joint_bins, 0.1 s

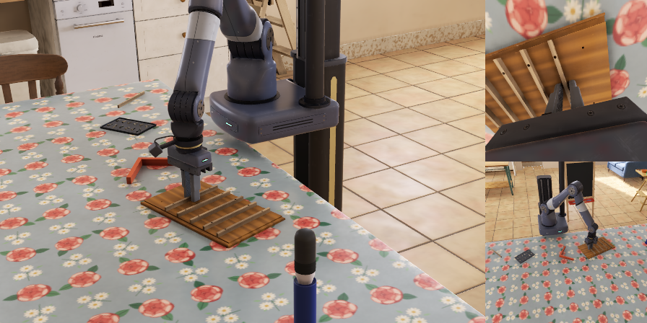R joints -45 55 86 0 39 27, 391 331 21, 0 0 -100, 31 -95 0, 16. Torso joints 499. Base. Camera 936 1789 773, -39 -83 -40, -90 44 -3

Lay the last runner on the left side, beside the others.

128 125 129 128 130 128 36 128 128 128 128
